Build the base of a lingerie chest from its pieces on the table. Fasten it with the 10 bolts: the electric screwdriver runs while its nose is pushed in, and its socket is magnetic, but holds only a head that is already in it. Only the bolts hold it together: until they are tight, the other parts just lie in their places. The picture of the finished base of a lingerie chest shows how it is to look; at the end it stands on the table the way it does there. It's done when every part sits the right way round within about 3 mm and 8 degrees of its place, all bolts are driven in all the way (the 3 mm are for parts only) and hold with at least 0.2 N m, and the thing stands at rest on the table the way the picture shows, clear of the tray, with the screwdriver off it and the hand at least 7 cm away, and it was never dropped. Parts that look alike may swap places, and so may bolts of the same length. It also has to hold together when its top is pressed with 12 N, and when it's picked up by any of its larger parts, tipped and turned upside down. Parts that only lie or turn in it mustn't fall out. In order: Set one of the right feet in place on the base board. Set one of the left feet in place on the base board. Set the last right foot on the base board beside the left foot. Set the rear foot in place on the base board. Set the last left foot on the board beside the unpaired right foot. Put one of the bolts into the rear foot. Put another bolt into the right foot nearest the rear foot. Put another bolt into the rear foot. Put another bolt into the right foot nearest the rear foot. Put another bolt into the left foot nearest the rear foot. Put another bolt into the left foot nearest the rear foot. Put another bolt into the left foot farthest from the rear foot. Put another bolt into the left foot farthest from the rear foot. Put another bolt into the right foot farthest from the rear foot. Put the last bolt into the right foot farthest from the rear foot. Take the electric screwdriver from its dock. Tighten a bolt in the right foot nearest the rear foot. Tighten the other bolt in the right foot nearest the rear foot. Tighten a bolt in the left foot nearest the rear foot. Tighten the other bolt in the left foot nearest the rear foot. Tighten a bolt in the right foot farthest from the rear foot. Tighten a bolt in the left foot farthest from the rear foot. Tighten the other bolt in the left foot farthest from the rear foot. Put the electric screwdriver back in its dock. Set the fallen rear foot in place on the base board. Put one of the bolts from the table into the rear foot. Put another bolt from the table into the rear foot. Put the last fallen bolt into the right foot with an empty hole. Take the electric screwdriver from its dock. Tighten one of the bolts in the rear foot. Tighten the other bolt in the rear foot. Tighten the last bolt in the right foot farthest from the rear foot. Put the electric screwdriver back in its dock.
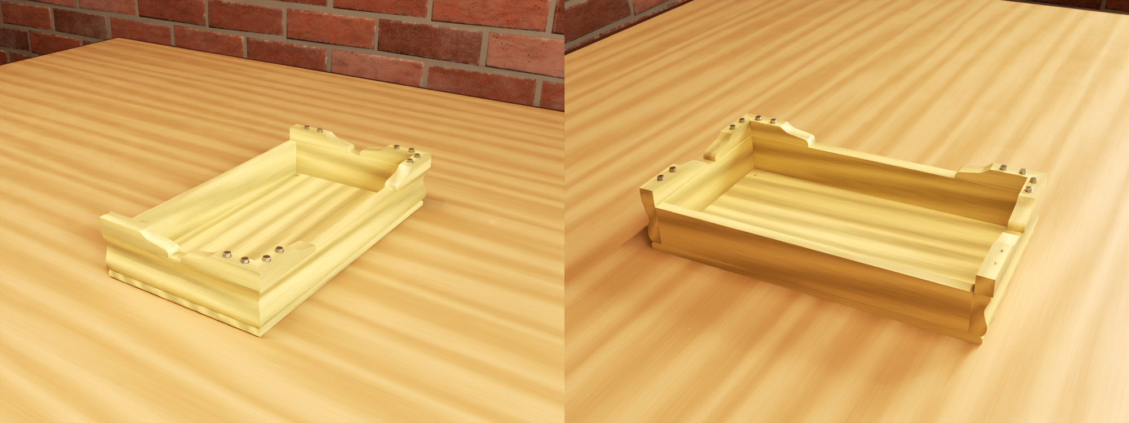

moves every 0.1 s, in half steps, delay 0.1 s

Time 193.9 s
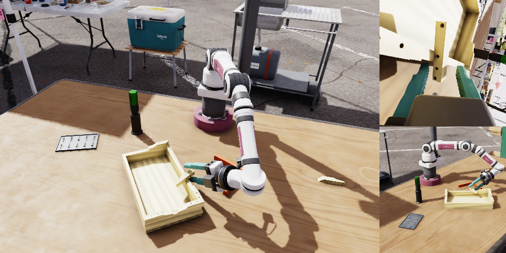C534 R503655417437547562466412533039

R516486485490500491500
R514480486483498483500
R511478489475498473500
R506476493467500463503
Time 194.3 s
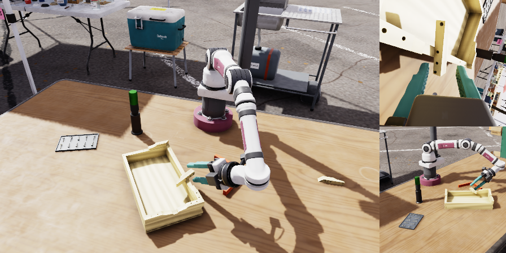C534 R506653414439555558460416538039

R505476496457502454500
R502476499453502449500
R499478503451500450496
R494482507454500451500
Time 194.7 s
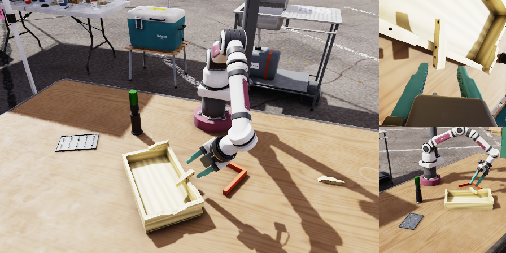C534 R507648413460584538440445558042

R492488507456500452500
R492498507461500459500
R494506507471500468500
R495510504482500479500
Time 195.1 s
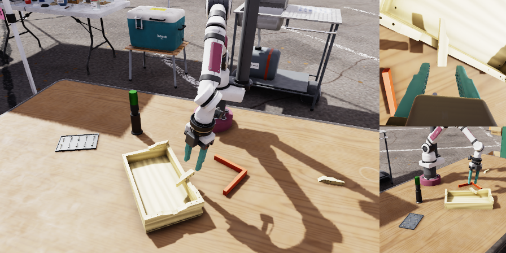C534 R506646415490599509428487569038

R496512501489500489500
R497510499
hold
hold
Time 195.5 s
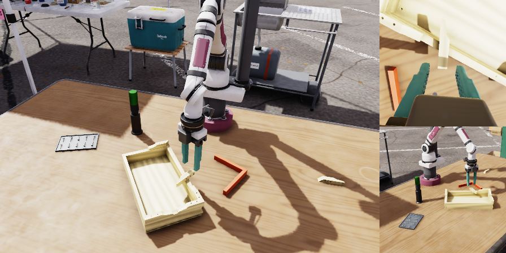C534 R505648416500600499428501569038

hold
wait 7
R500504500
R500510500
R497520499499498498500
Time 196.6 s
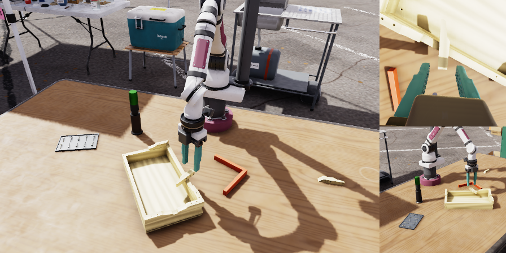C534 R505648415500600499428500569038

R497528499
R499530498500498500500
R500526500
R499520498
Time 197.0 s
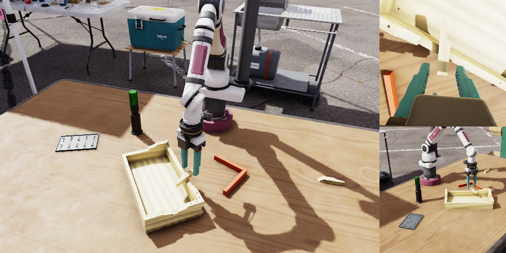C534 R505653415501600499427501568038

R500512500
R500506500
hold
hold
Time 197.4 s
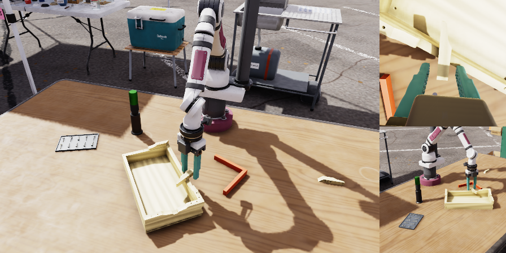C534 R505656415500600499427501568038

R500500500500500500462
hold
hold
hold
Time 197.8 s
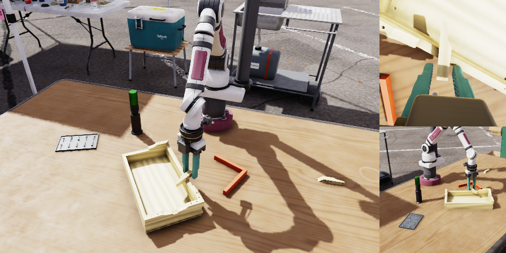C534 R505657415500600499427501568021

hold
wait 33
R500498500499502498500
R500492500501506497500
R500484500500516494500
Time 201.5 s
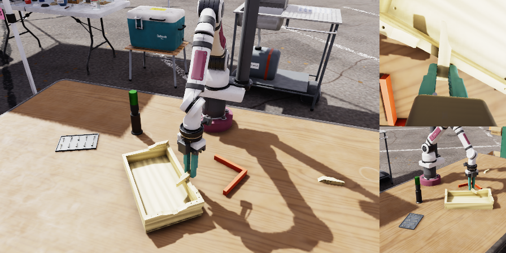C534 R505656415501600499427501568016

R501480502500530489500
R501480504501544485500
R501480504500556478500
R501480504504564475500
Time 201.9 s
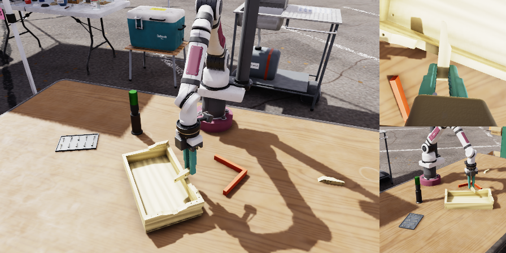C534 R505653415507600499442505582016

R501480504505568473500
R499482503504570471500
R499482503506568470500
R499482503508566469500
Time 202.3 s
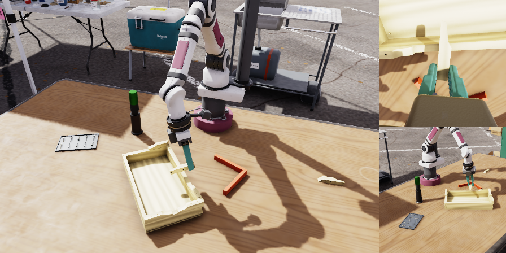C534 R505649416524597493488510599016

R496480501508566469500
R493482503509566467500
R491484504511566466500
R491488504510564464500
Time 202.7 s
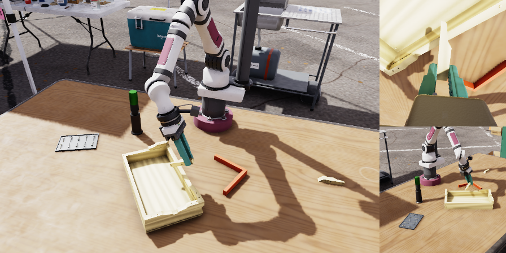C534 R504645417540590482536502593016

R489490504510564464500
R486494503512562463500
R486500503513562461500
R487504500513560461500
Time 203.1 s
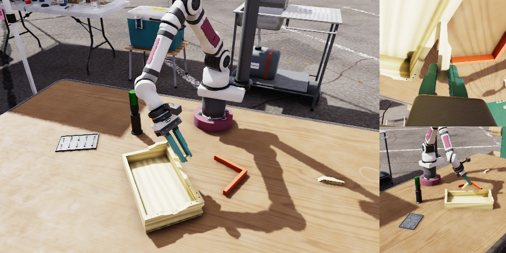C534 R502643418551580468572481567016

R487506500513560461500
R487508499513560461500
R489510498514560458500
R490512497514560458500
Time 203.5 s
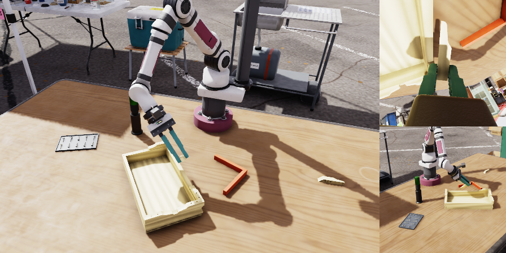C534 R499644418554568451584454529016

R490514497514558458500
R490514497514558456500
R490514495513558455500
R490516495514556456500
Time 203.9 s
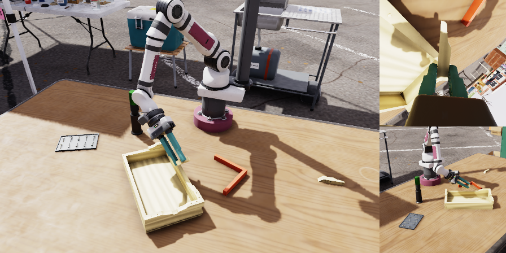C534 R498647418550557435569428490016

R490516497514554456500
R491518499513548461500
R493518498510538469500
R495518498507528478500
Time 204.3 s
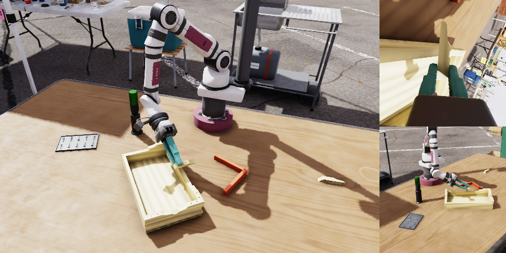C534 R496650417539550423535414462016

R497514499503516486500
R500508500502508493500
R500504500
hold
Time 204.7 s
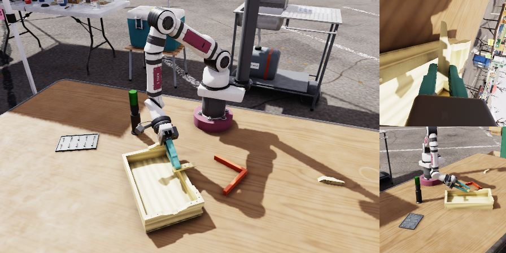C534 R496653417534548419519412456016

hold
hold
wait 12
R499504498
R496506495499500498500
